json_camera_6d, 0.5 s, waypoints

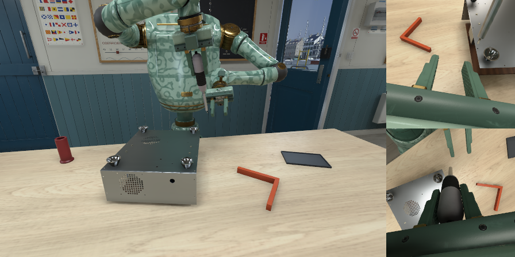R 20 -185 578, 20 78 60, 97 -6 -25, 31. L 102 -63 710, -12 81 -58, -96 7 29, 40. Base. Camera 364, -1 -94 -35
{"right": {"position": [0.020, -0.185, 0.578], "rotation": [0.160, -0.626, 0.764, 0.967, -0.058, -0.250], "gripper": 0.031}, "left": {"position": [0.102, -0.063, 0.710], "rotation": [-0.270, -0.585, -0.765, -0.956, 0.067, 0.286], "gripper": 0.040}, "base": [0.000, 0.000, 0.000]}

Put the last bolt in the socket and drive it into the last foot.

{"right": {"position": [-0.175, -0.180, 0.628], "rotation": [0.190, -0.375, 0.907, 0.981, 0.042, -0.188], "gripper": 0.000}, "left": {"position": [0.101, -0.063, 0.710], "rotation": [-0.271, -0.585, -0.765, -0.956, 0.068, 0.286], "gripper": 0.040}, "base": [0.000, 0.000, 0.000]}
